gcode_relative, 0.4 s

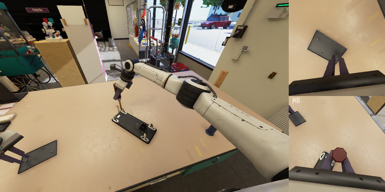R 675 34 163, 24 44 -87, 87 -49 0, 30. L 462 518 33, 7 11 -99, -87 49 -1, 14. Base. Head -14 40. Camera 153 -21 572, 75 -19 -64, -25 -97 0

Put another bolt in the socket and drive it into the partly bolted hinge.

T1 G91 G1 X0.4 Y-0.5 Z-3.5 A0.0 B0.0 C0.0 S0.1
T2 G91 G1 X4.1 Y5.6 Z-8.7 A10.9 B-5.8 C-3.1 S9.2
